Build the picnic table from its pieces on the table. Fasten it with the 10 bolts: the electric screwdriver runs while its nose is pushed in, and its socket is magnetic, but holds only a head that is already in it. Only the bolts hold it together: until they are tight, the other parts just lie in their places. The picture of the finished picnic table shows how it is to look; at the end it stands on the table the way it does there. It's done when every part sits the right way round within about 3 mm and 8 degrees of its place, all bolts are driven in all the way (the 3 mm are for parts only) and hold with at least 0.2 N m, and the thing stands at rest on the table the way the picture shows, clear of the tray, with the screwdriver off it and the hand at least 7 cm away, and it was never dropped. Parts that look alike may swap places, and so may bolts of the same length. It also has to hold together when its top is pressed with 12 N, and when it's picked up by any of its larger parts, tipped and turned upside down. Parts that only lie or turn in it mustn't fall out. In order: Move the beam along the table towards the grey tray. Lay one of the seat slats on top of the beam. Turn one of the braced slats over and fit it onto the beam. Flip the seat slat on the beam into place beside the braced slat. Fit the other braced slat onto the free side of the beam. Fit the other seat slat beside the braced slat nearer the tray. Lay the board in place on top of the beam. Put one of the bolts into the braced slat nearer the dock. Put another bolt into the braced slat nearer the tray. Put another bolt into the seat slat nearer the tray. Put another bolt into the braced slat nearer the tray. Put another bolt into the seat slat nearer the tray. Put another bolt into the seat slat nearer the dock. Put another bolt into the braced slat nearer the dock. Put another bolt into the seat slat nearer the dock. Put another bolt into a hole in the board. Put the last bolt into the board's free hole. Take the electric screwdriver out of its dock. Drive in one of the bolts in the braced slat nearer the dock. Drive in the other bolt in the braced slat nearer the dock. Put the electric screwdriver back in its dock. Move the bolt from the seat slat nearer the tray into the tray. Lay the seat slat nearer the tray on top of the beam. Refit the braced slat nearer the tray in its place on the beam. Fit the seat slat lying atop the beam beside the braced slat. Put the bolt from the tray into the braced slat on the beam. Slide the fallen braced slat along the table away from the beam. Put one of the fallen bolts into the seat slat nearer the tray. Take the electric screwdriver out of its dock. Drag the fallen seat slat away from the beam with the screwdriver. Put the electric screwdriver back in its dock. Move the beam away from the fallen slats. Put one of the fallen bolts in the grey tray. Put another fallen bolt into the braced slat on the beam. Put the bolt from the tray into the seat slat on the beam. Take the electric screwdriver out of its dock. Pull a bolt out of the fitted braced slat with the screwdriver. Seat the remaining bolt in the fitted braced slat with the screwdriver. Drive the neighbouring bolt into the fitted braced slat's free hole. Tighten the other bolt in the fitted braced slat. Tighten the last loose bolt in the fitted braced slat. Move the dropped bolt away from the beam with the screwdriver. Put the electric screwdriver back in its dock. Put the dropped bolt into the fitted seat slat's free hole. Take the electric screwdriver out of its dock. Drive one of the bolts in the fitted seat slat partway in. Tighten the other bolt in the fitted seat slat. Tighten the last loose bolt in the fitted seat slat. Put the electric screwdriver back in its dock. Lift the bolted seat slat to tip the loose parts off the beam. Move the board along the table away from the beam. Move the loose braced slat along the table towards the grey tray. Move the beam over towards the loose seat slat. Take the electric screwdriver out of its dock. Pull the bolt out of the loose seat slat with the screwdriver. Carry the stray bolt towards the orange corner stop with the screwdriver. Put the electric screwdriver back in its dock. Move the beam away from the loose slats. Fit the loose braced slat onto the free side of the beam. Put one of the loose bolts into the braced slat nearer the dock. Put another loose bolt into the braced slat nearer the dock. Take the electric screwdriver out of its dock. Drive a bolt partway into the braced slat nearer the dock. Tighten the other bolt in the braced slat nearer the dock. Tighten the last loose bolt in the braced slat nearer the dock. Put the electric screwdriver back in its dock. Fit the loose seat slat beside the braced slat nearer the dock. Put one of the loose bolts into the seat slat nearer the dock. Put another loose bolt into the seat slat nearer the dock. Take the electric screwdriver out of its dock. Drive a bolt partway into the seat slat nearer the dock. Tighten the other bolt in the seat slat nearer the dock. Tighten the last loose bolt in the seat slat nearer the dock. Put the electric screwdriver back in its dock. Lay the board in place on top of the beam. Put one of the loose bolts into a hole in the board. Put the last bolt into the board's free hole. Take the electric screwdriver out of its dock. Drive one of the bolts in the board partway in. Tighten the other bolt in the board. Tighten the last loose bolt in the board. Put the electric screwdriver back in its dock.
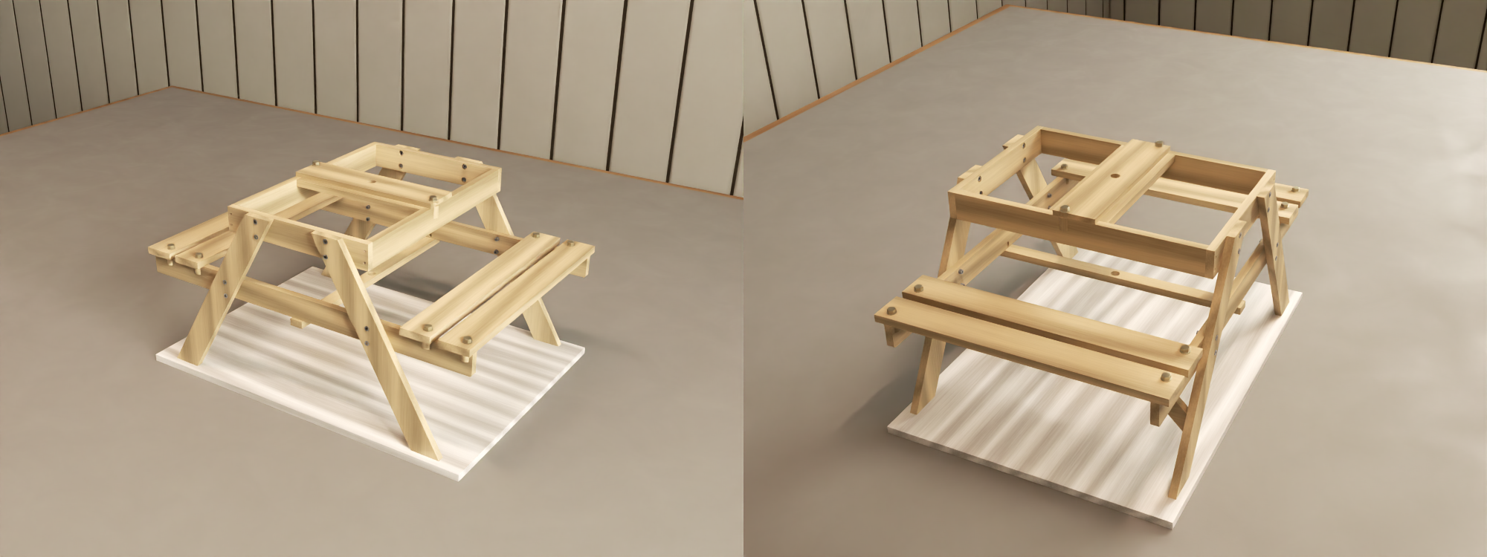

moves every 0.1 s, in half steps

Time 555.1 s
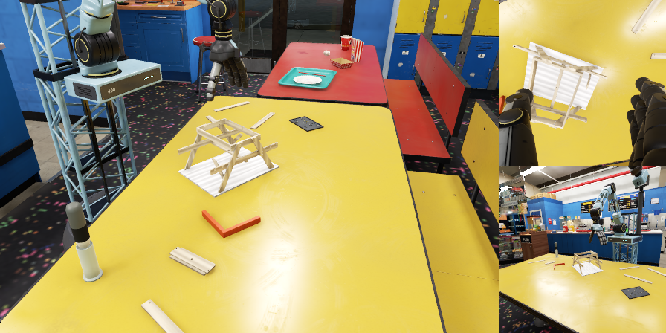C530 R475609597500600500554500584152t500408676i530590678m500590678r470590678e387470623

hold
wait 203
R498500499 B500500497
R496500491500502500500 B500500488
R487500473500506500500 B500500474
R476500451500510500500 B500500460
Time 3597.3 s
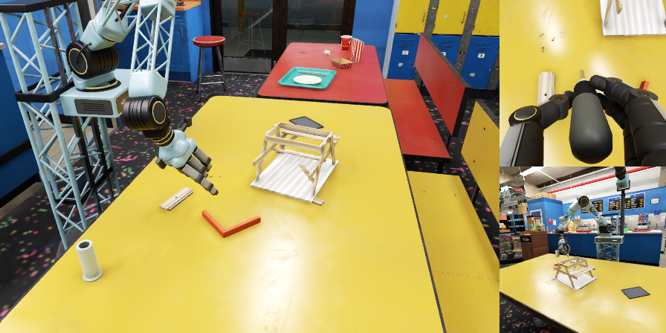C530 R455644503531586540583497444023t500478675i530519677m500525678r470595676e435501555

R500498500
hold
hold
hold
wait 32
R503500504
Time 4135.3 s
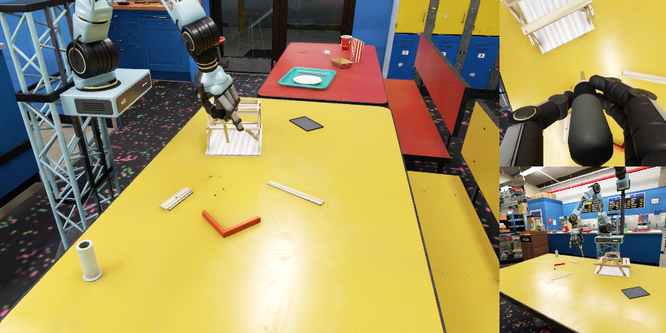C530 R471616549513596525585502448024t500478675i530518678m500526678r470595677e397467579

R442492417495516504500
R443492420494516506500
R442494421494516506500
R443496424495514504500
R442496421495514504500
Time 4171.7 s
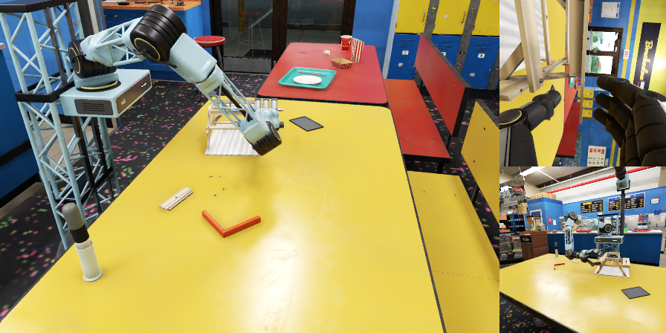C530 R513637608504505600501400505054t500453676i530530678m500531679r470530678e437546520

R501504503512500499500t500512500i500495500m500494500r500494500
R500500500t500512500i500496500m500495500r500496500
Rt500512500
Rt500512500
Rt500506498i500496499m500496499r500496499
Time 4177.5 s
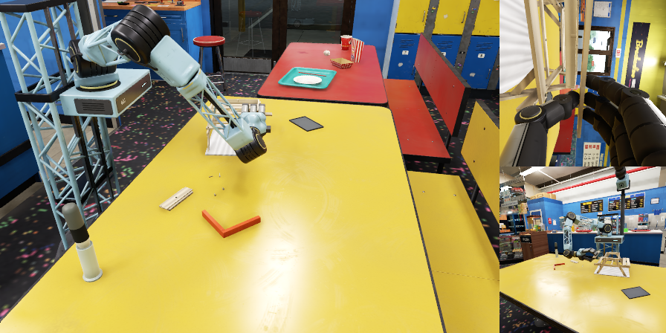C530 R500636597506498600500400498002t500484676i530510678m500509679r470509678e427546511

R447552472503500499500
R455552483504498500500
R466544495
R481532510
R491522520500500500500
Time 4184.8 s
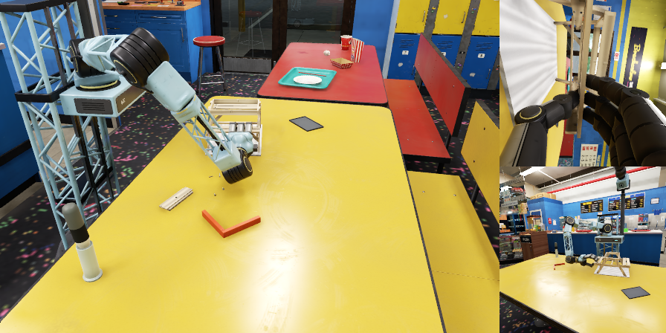C530 R490652597505496600497400496002t500484676i530510678m500509679r470509678e426558507

Rt500501500m500499500r500499500
Rt500499500i500501500m500501500r500501500
hold
Rt500499500i500501500m500501500r500501500
Rt500499500i500502500m500501500r500502500
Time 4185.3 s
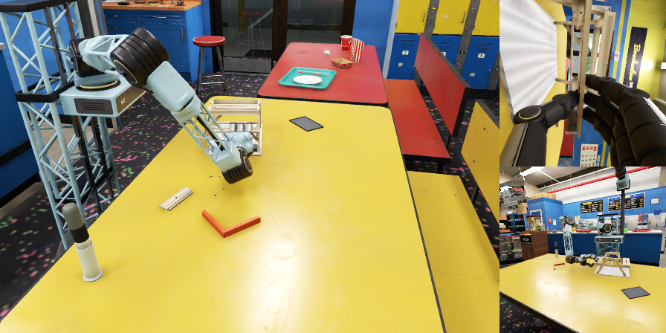C530 R490652597505496600497400496005t500483676i530511678m500511679r470510678e426558507

Rt500496500i500504500m500504500r500504500
Rt500493500i500508500m500509500r500509500
Rm500509500
Rt500497500m500506499
hold
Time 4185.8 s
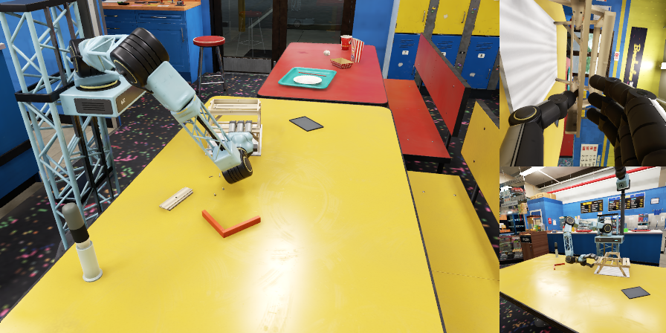C530 R490652597505496600497400496019t500476676i530519679m500519679r470518678e426558507

Rt500502500
hold
R501500494
R500500482
R499500468
R498496458
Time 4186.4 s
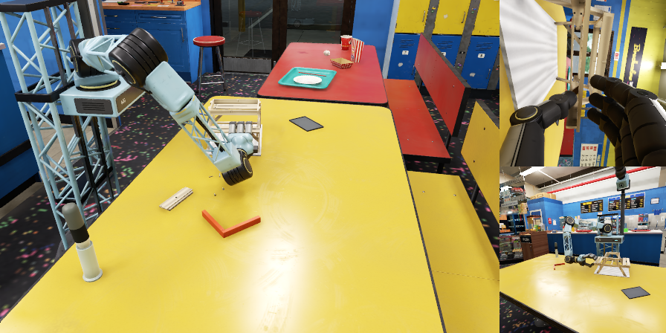C530 R490652593505496600497400496018t500478676i530520679m500520678r470519678e425558506

R497484455
R499470456
R499452463e482460500
R500444470
R500454479502500501500
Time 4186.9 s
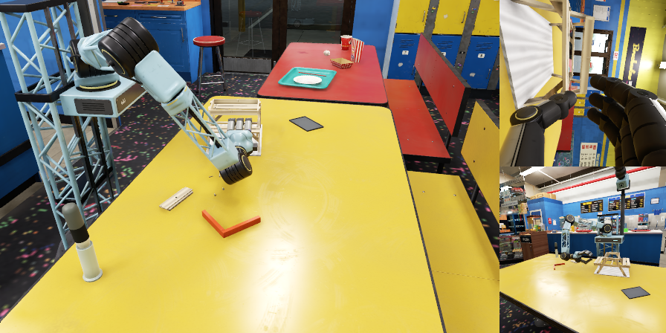C530 R490643583505496600497400496018t500478676i530520679m500520678r470519678e420550505

R500470487
hold
R500496500
hold
hold
hold
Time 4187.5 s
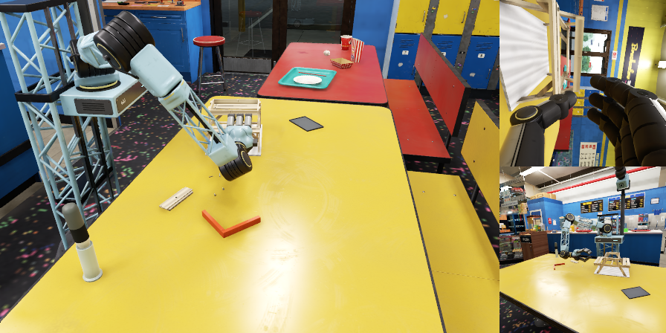C530 R490639581505495600498400495018t500478676i530520679m500520678r470519678e419548505

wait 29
Rt500498501i500503501m500502501r500503501
Rt500484505i500517504m500516505r500521505
Rt500459507i500550504m500540506r500556504
Rt500441502i500580491m500559501r500584489
Rt500445496i500586474m500551496r500574481
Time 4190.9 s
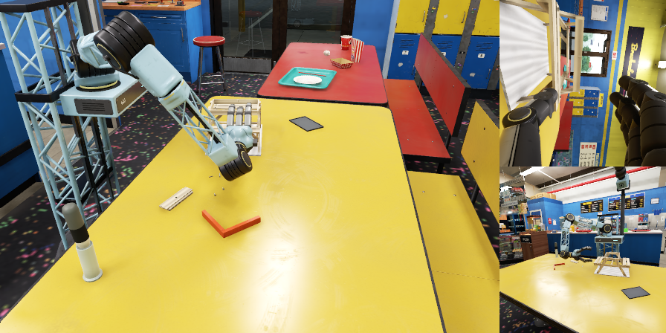C530 R490639581505495600498400495108t500436683i530581681m500567684r470586680e419548505

Rt500464493m500535493r500544481
Rt500480493i500524486m500516495r500518489
Rt500489496i500509493r500514489
Rt500494498r500511491
Rr500508493
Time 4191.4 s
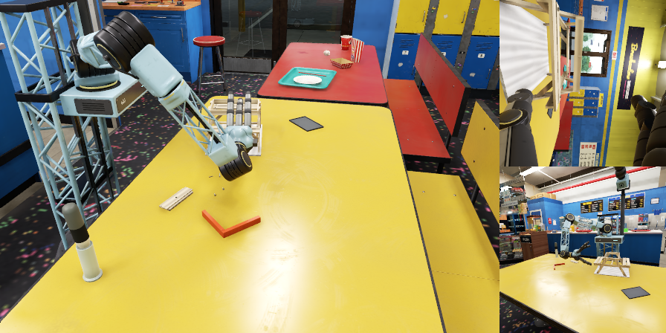C530 R490639581505495600498400495152t500407676i530623658m500590678r470622659e419548505

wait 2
Rt500501500
hold
Rt500502500m500498500
R498498499496502503500t500505500m500494500
R497496501493506505500t500508500m500491500
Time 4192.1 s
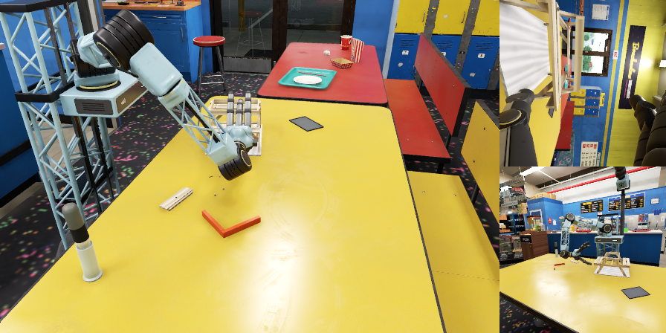C530 R490639581506497600499400497151t500411676i530623658m500586678r470624657e418547505

R495494504489510508500t500510500m500490500
R494494506486512513500t500510500m500490500
R494492508483514516500t500509500m500490500e486428522
R493490510480516516500t500507500m500489500
R493490510479516518500t500506499m500489500
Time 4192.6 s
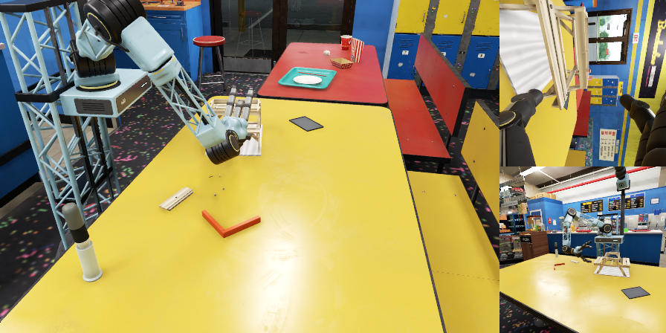C530 R488637583518513597513401511122t500424677i530623658m500569678r470624657e415532509

R494490508479518518500t500506499m500489500
R495490509477518517500t500507499m500489500
R495490509477516517500t500508500m500488500
R495490509479516518500t500509500m500488500
R494492508479516518500t500509500m500488499
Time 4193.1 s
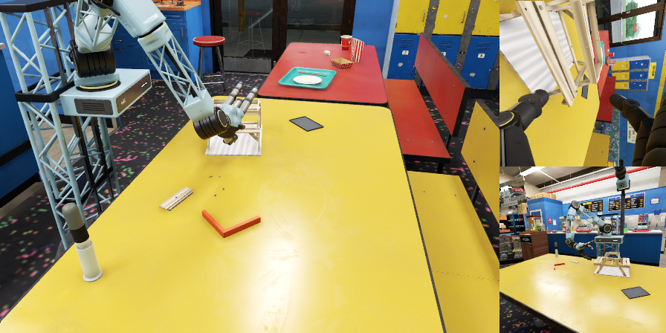C530 R487635585529536589533409526094t500435676i530623658m500552678r470624657e410512519

R493492510479516518500t500509500m500489494
R493490512479516518500t500509500m500489489
R494490511477518517500t500509500m500489485
R494490511478518515500t500510500m500490488
R494490511480516516500t500509498m500490493
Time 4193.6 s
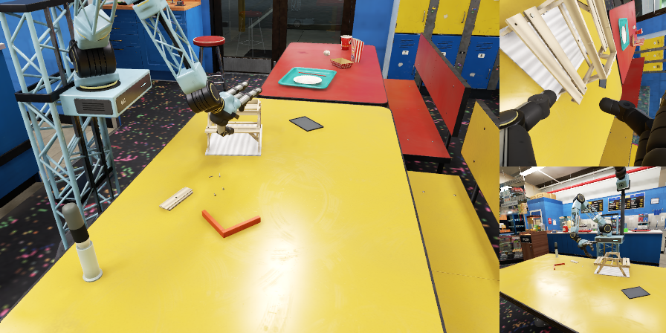C530 R486633588535557574552422536063t500447676i530623658m500533662r470624657e407494534

R497490510479516518500t500510493m500490497
R497490510479516518500t500511488m500491499
R496492512479516518500t500511484m500490499
R496494512479516518500t500510488m500490500
R496492512477516517500t500509493m500489500
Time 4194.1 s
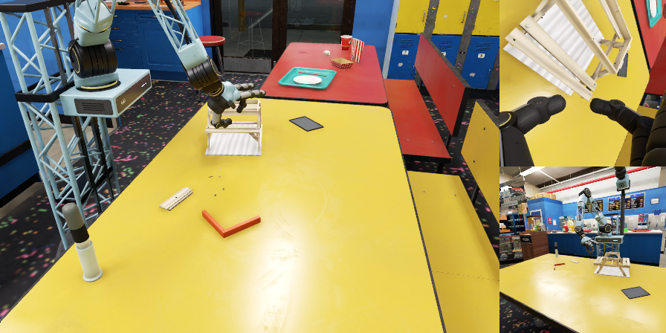C530 R485632590533576556570440540031t500464659i530623658m500519660r470624657e405480554

R495490513476516519500t500508498m500495500
R496490512478516520500t500507500m500495500
R498492512479516518500t500506501
R498492512479516518500t500506500m500498500
R498492512479516518500t500508500e498478572
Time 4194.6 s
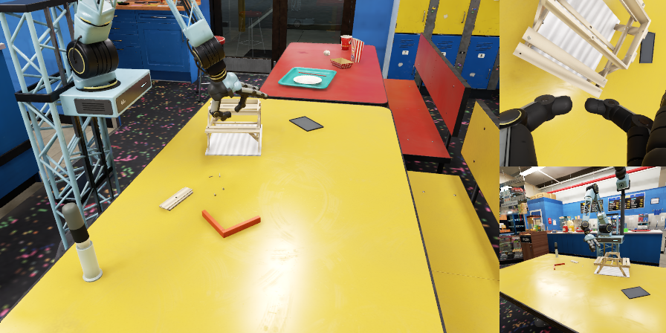C530 R484630592526590535584461537016t500474658i530623658m500513660r470624657e404471576

R498494512479516518500t500510500
R497496510480514516500t500502499m500498499e502486564
R498494512480514516500t500505497i500499501m500490495r500497503e502490560
R497494510480514516500t500509494i500495504m500483490r500495505
R500494509480514516500t500511494i500491507m500483489r500493506e508496557
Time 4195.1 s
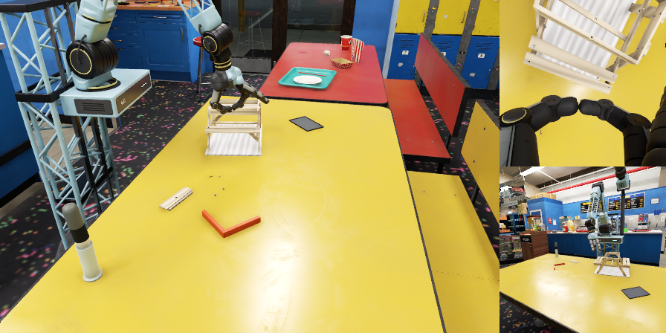C530 R483629595515598516593480530000t500483655i530620661m500502655r470622660e405468592

R499494511480514516500t500508496i500492507m500492495r500492506
R498496508481514515500t500501503i500506494m500510506r500504496e512500545
R498496508484512512500
R498498504488508510500
R499498502494504508500i500504497
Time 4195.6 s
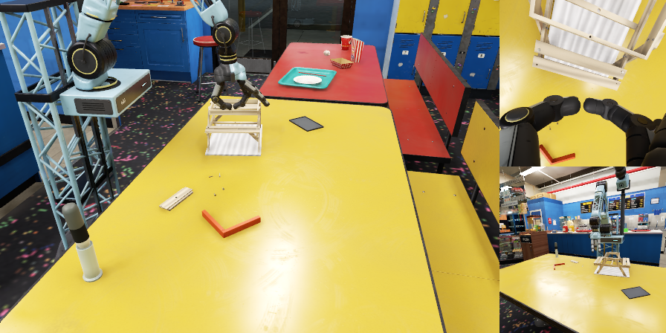C530 R482628596505600501598495521004t500485658i530624657m500511660r470624657e407468603

Rm500502500
R500500500
hold
hold
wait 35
R497502496500502500500
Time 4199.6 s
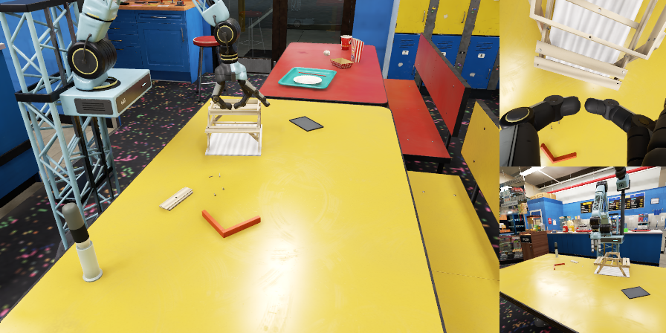C530 R482628596504600501598496521005t500485658i530625657m500513660r470624657e408468604

R495510488500508500500
R488522476499518502500
R479536459500530504500
R470548445500540504500
R465556434498548504500
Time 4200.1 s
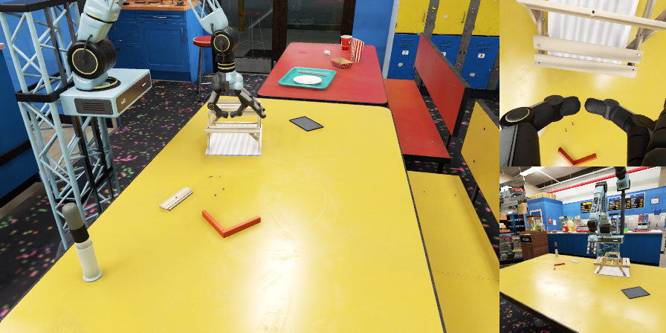C530 R478635588502600500600498499005t500485658i530625657m500513660r470624657e413470602

R462562432495552504500
R463566430493554505500
R463568430491554504500
R464566431489552503500
R465564434487552502500
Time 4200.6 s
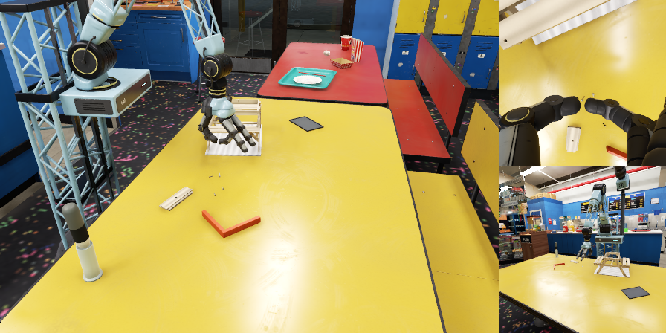C530 R468653569496600495587501451005t500485658i530625657m500513660r470624657e428480599

R465564434485550503500
R468560437485546503500
R476552451488536501500
R484542466491526500500
R492530482493514501500
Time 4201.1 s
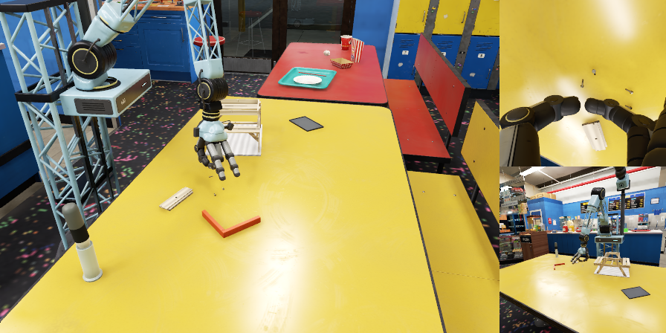C530 R460667554491599487564496423005t500485658i530625657m500513660r470624657e443492598

R498518495
R500508500498500499500
hold
hold
hold
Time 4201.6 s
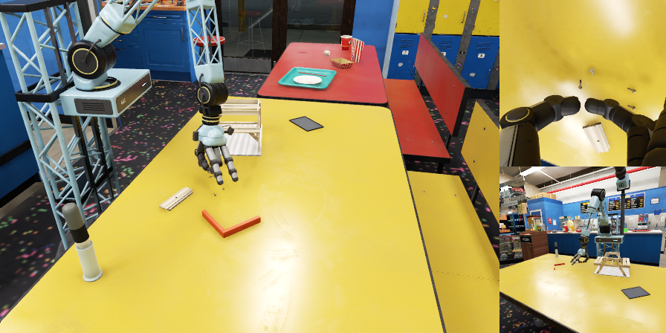C530 R460670553490598485560494420005t500485658i530625657m500513660r470624657e445494599

hold
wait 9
R503508504500502500500
R505518507500504500500
R507526508500504500500
R505528507500504500500
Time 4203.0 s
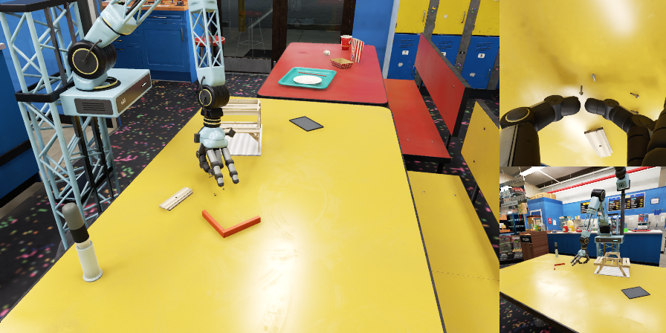C530 R461674554490598486559494419005t500485658i530625657m500513660r470624657e447497599

R503524504
R500516500
hold
hold
hold
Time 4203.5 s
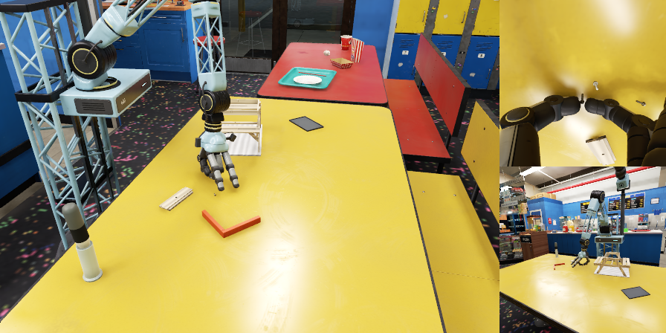C530 R461677555490598486558494419005t500485658i530625657m500513660r470624657e450500598

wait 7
R500502500
hold
hold
hold
hold
hold
Rt500501500
Rt500504500m500496500
Rt500505500m500495500
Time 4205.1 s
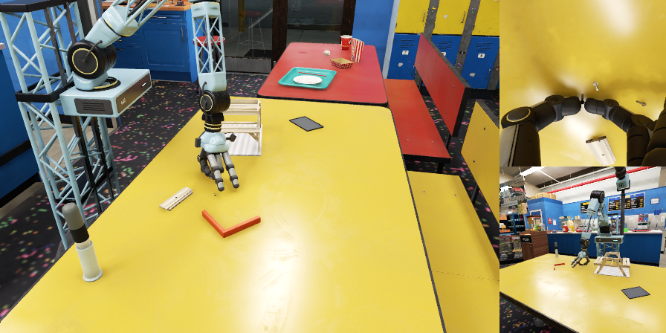C530 R461678555490598486558494419002t500486658i530625657m500511660r470624657e450500598

Rt500505500
Rt500500499m500499500
R498496499i500498502m500499499r500498502
R498494499i500497502
R500488500r500497503
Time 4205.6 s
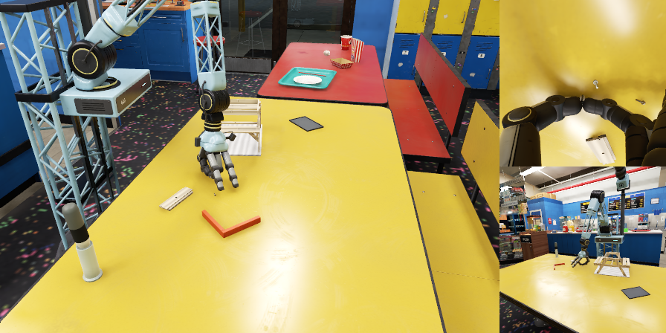C530 R461677555490598486558494419000t500487658i530622659m500510660r470623658e449500598

R500484500i500498501r500497503
R500480500i500498502
R500480500r500498502
R500484500t500501500
hold
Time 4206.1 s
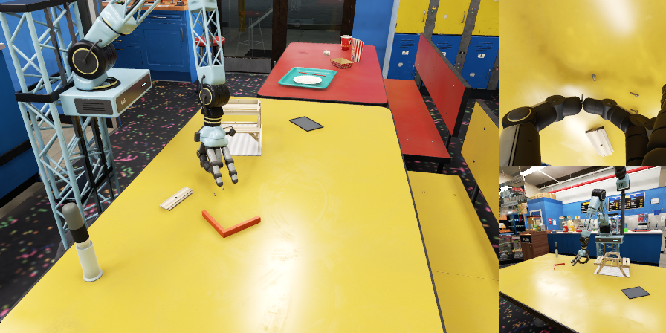C530 R461672555490598486558494419000t500487658i530620661m500510660r470620661e446496600

R500500500r500500499
Rr500501499
Rr500499500
hold
Rr500499501
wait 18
